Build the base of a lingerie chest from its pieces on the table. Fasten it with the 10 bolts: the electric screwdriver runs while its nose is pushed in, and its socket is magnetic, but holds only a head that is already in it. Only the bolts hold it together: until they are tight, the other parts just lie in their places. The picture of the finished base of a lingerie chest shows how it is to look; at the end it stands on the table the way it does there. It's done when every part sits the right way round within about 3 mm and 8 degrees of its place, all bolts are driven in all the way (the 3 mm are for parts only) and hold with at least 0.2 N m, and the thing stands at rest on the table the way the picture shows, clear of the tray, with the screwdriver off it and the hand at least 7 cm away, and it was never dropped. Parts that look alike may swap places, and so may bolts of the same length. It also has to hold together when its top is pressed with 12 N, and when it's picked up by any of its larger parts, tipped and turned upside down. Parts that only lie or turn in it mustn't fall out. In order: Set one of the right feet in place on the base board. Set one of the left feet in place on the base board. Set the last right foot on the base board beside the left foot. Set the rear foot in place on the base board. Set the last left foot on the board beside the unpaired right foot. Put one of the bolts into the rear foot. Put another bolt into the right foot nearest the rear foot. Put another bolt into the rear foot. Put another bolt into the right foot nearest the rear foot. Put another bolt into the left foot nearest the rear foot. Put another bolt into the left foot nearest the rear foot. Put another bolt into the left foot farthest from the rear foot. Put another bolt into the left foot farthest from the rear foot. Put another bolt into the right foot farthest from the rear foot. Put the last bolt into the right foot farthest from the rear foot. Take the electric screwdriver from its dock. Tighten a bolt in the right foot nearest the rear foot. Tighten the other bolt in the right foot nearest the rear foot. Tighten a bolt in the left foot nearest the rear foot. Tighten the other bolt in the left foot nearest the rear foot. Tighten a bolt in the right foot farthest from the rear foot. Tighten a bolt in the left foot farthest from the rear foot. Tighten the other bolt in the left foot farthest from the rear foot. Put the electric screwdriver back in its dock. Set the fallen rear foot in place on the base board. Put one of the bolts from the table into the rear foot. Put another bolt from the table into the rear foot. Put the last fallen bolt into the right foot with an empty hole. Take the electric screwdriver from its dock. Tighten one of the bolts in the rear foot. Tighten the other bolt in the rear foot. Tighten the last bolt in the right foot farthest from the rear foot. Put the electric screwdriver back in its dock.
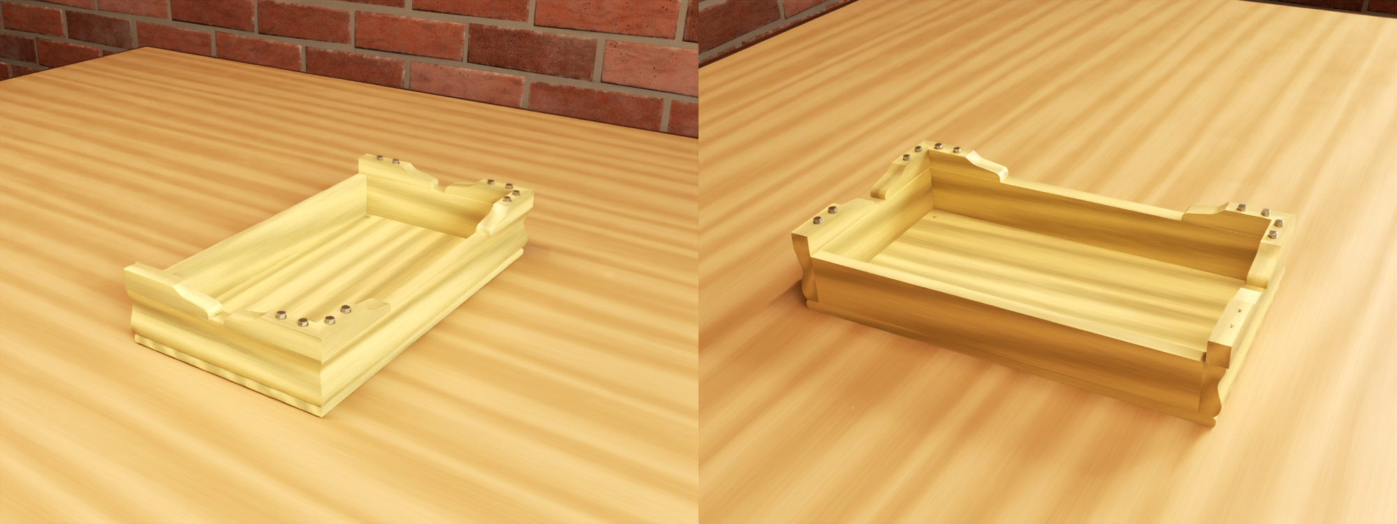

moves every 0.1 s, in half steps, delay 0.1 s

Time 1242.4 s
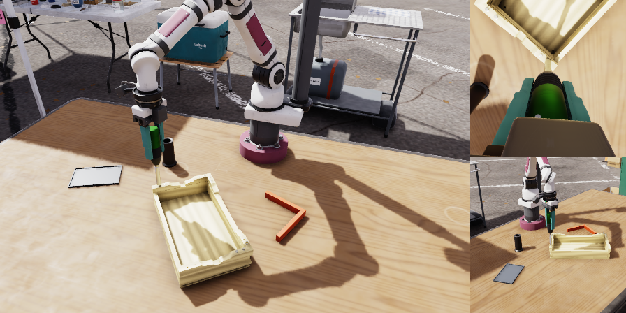C534 R452627441499600500447500415033

hold
hold
hold
hold
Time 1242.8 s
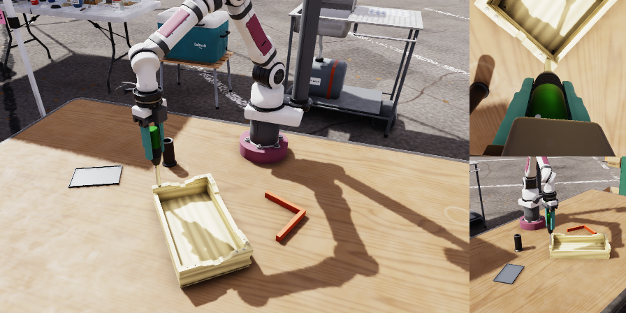C534 R452627441499600501447500415033

R500508500
hold
hold
hold
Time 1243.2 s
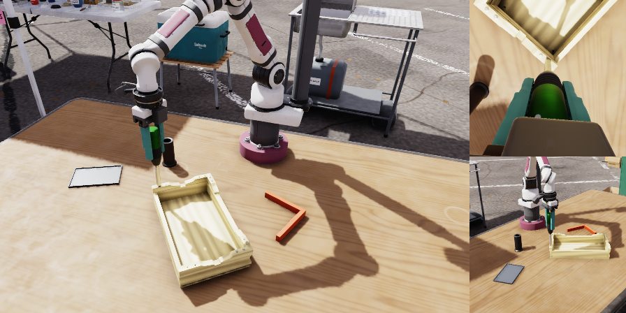C534 R452627441499600501447500415033

hold
R500508500
hold
hold
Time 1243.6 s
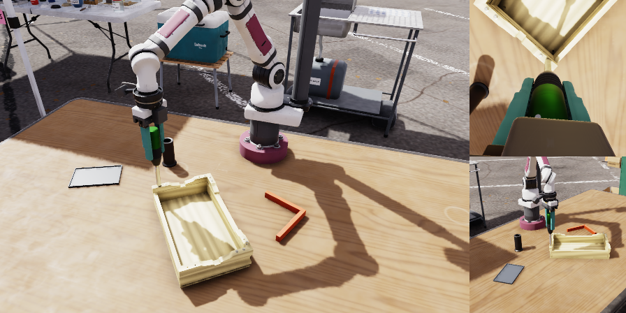C534 R452628441499600501447500415033

hold
hold
R500508500
hold
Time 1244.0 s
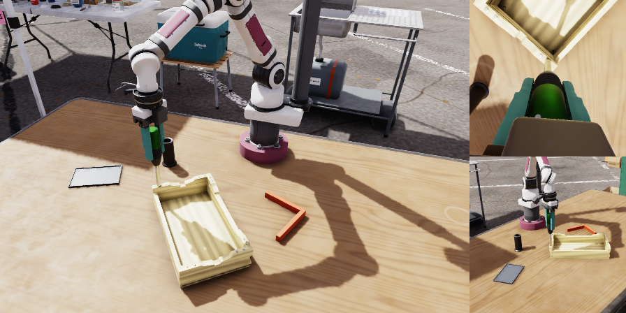C534 R452628441499600501447500415033

hold
hold
hold
R500508500
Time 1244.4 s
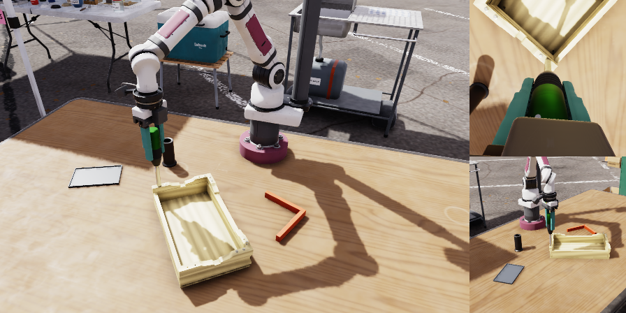C534 R452628441499600501447500415033

hold
hold
hold
hold
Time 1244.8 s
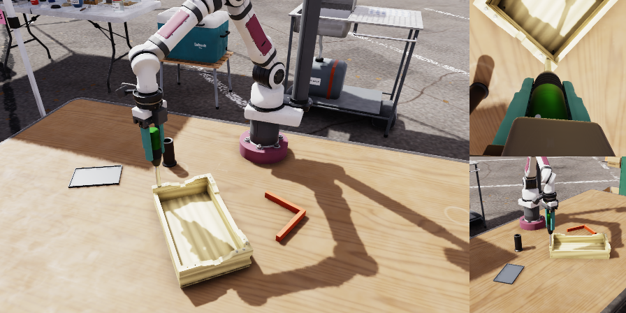C534 R452628441499600501447500415033

R500508500
hold
hold
hold
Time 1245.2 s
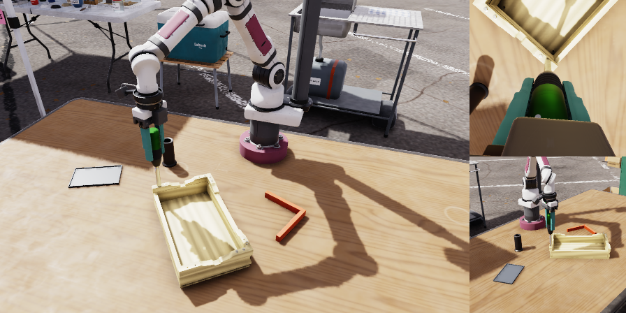C534 R452628441499600501447500415033

hold
hold
R500508500
hold
